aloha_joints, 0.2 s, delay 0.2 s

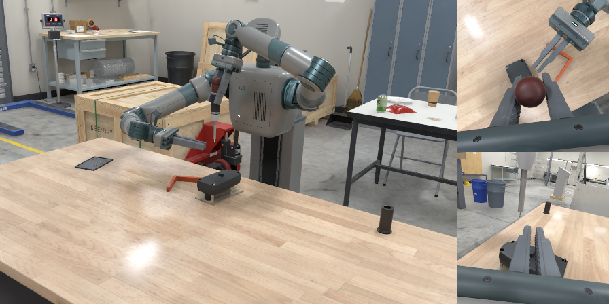R joints 64 31 -66 92 -37 58 -74, 555 55 184, -34 93 -12, 94 35 0, 8. L joints 113 31 -71 116 -78 100 -112, 520 83 356, 33 -12 -94, -34 -94 0, 33. Torso joints 572. Camera 1917 1129 730, -78 -54 -31, -58 81 3
[1.967, 0.538, -1.238, 2.021, -1.357, 1.750, -1.946, 0.26, 1.124, 0.549, -1.157, 1.608, -0.638, 1.017, -1.286, 0.06, 0.572]

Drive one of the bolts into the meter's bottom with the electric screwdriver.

[1.910, 0.635, -1.248, 2.297, -1.361, 1.698, -1.784, 0.12, 1.129, 0.573, -1.138, 1.584, -0.618, 1.065, -1.296, 0.07, 0.569]
